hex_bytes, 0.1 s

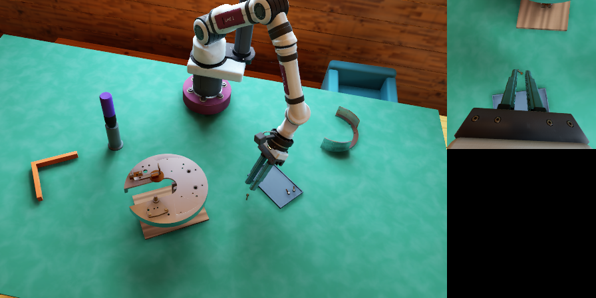R 153 988 683, -41 84 -36, -43 17 89, 16. Camera 1042, 6 77 63, 100 -7 0

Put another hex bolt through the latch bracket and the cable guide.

7F281080587A851750CBE
